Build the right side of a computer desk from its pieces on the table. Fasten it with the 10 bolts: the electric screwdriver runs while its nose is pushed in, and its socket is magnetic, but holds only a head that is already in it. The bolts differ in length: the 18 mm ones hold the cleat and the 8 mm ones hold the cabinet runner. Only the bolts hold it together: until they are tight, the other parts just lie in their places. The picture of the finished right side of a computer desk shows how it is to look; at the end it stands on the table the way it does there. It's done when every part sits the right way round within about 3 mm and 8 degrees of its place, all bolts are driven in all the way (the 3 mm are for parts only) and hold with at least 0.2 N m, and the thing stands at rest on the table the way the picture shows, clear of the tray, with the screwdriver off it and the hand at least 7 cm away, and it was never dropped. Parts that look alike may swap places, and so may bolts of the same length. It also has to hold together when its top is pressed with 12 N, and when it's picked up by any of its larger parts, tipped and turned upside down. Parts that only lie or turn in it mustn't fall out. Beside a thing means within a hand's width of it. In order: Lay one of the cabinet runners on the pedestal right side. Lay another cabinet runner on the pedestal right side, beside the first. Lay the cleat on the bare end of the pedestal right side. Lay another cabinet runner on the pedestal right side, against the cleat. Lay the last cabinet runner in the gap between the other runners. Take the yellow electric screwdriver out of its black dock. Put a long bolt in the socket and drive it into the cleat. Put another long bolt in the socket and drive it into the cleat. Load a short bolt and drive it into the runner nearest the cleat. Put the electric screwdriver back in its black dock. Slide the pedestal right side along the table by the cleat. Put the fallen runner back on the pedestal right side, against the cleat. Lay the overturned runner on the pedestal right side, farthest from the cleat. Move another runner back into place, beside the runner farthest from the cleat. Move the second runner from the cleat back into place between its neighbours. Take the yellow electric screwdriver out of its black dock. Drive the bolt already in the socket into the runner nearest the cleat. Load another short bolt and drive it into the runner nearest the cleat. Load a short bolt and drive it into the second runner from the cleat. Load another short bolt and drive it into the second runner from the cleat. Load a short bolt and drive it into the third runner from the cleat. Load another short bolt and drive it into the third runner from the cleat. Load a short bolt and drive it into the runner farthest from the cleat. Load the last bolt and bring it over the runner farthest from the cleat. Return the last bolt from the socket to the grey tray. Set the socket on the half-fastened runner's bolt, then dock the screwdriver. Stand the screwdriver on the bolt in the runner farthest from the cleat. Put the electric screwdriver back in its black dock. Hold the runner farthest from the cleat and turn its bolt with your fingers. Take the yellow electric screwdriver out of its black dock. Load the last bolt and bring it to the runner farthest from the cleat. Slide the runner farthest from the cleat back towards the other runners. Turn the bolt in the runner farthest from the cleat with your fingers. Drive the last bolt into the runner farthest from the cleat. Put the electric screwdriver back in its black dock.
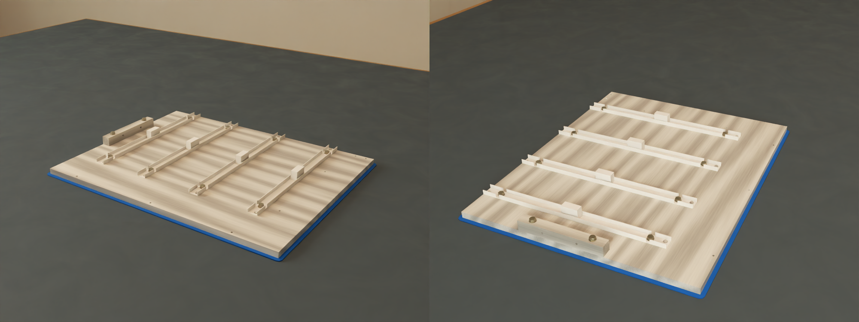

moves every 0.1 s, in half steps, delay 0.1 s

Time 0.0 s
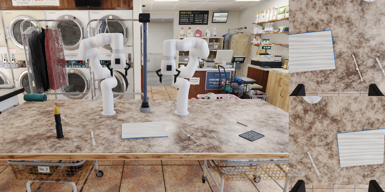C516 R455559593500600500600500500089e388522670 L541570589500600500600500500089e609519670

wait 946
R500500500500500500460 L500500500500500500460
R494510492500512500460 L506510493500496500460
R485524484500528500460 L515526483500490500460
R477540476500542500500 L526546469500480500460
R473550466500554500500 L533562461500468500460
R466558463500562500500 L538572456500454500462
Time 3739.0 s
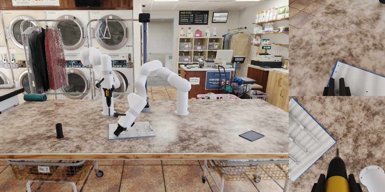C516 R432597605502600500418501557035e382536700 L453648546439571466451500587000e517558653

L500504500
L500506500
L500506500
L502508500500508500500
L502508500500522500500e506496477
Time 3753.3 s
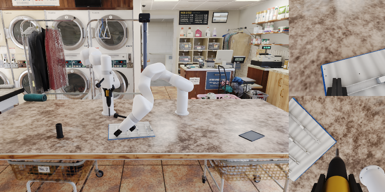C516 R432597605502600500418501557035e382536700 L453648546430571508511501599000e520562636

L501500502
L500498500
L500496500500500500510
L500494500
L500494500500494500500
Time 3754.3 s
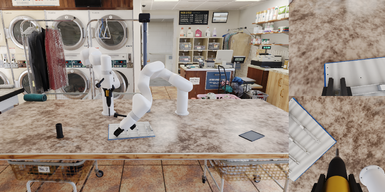C516 R432597605502600500418501557035e382536700 L453648547430571494492500600010e519559642

L500502502500462500500e495492536
L500500500498462500500
L498500500498468500500
L498502501500482500500
hold
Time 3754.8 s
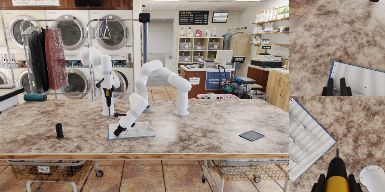C516 R432597605502600500418501557035e382536700 L453647547435571472460500592010e518558652

hold
hold
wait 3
L500500500500500500490
hold
L500502500
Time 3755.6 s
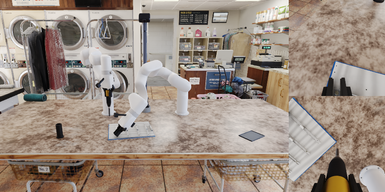C516 R432597605502600500418501557035e382536700 L453648546436571470457500590010e517558652

L500504500
L500504498
L500504498
L502506500
L502506500
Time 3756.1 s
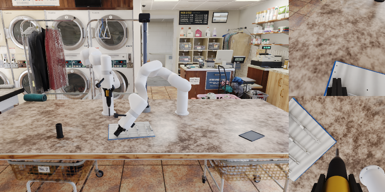C516 R432597605502600500418501557035e382536700 L453648546436571470457500590000e517559652

L502508500500506498500
L502508500500520498500
L501508502500532500500
L501508502500536500500
L501508502500536498500
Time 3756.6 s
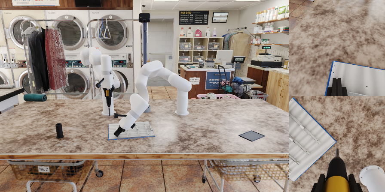C516 R432597605502600500418501557035e382536700 L453648546432570480473500596000e518559647

L501508502500538498500
L501508502502538500500e510512453
L501508502502538500500
L501508502500532498500
L501508502500518498500
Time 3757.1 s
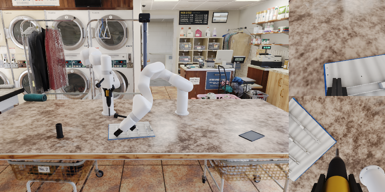C516 R432597605502600500418501557035e382536700 L453648546429570502504500600000e520561638

L501506502
L501502502
L501500502
L500498502
L500496502500500500514
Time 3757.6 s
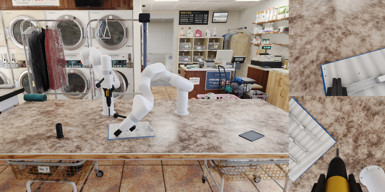C516 R432597605502600500418501557035e382536700 L453648546430571508512500599000e520562636

L500494502500500500510
L498494500500494500500
L498498500500480500500
L498500500500470500500
L500500500500464500500
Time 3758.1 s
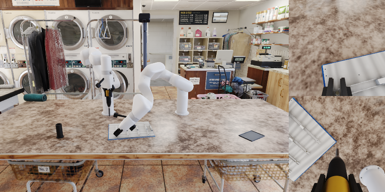C516 R432597605502600500418501557035e382536700 L453648547430571501502500600010e519560640

L502500499500462500500
L500500502500462500500
L500500498498462500500e495492536
L500500498498462500500
L500502502500468500500
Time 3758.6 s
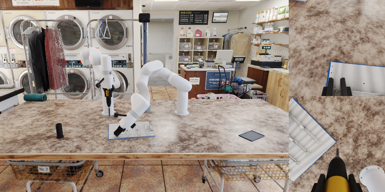C516 R432597605502600500418501557035e382536700 L453647546432571480471500596010e518558648

L498502501500484500500
L500502498
hold
hold
hold
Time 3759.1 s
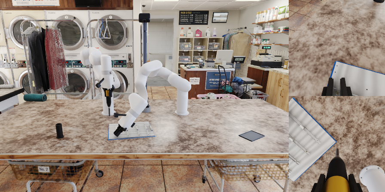C516 R432597605502600500418501557035e382536700 L453648546436571470457500590010e517558652

hold
hold
hold
hold
hold
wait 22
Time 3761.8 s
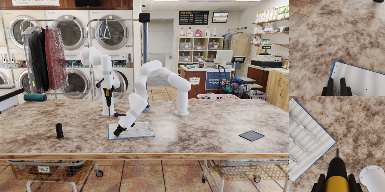C516 R432597605502600500418501557035e382536700 L453648546436571470458500591010e517558652

hold
hold
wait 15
L500500500500500500490
hold
hold
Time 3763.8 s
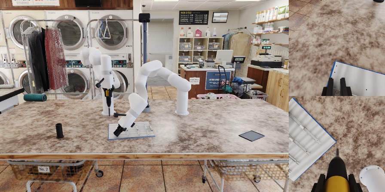C516 R432597605502600500418501557035e382536700 L453648546436571470458500591010e517558652

hold
hold
hold
L500502500
hold
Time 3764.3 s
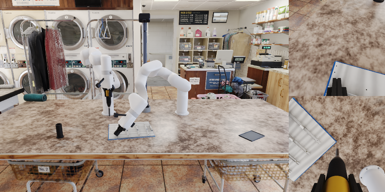C516 R432597605502600500418501557035e382536700 L453648546436571470458500591000e517558652

L500504500
L500504500
L502506500
L502506500
L502508499500506498500
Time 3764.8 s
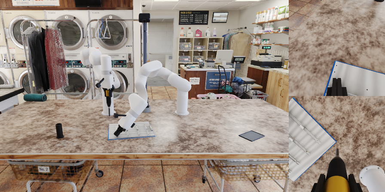C516 R432597605502600500418501557035e382536700 L453648546436571470458500591000e517559652

L502508500500520498500
L502508500500532500500
L502508500500536500500
L502508500500538498500
L501508502500538498500
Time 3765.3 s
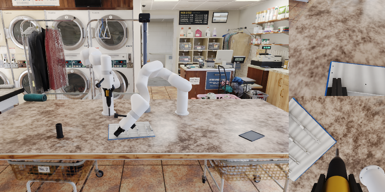C516 R432597605502600500418501557035e382536700 L453648546431571485480501598000e518560645

L503508503500538500500
L503508503502536500500
L503508503502530499500
L504508501500518498500
L502506500
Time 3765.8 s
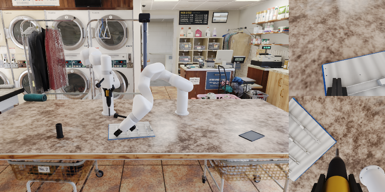C516 R432597605502600500418501557035e382536700 L453648546430571506509500600000e520563637

L502504500
L501500502
L501498502
L500496500500500500510
hold
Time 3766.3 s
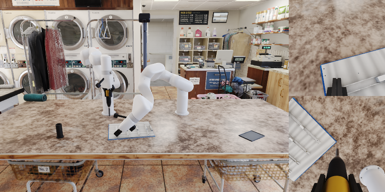C516 R432597605502600500418501557035e382536700 L453648547430571508512500599000e520563636

L499494498500494500500e503490503
L500496500500480500500
L500498502500468500500
L498502501500464500500
L500500498500464500500
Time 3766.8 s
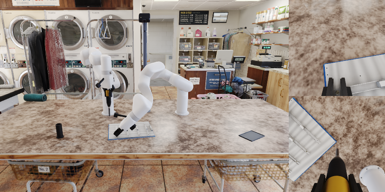C516 R432597605502600500418501557035e382536700 L453647547430571499498500600010e519560641

L500500500500462500500
L498500501500462500500
L500502502500464500500
L502500500498468500500
hold
